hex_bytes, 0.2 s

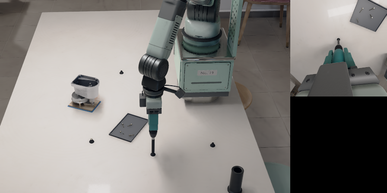R 22 945 1191, 0 100 0, -3 0 100, 35. Camera 1091, 0 57 82, 100 1 0

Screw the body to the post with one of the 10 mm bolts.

8047FF815800800800FFF
